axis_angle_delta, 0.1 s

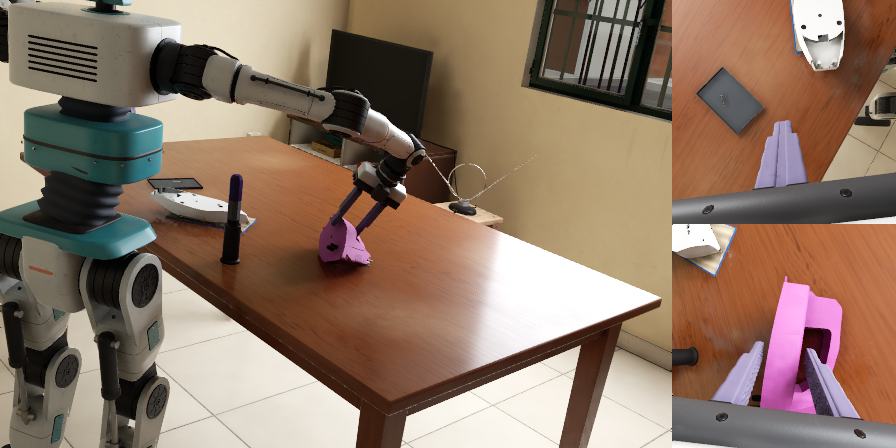R 415 -476 86, 0 51 -86, 45 -77 -45, 54. L 519 227 197, 4 -32 -95, -98 -18 2, 0. Base. Camera -1373 -1059 726, 90 31 -32, 36 -93 12

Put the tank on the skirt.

right position: 0.0 0.1 0.0; rotation: -0.15 -0.96 -0.23 0.1; gripper: 4.7
base: 0.0 0.0 0.0
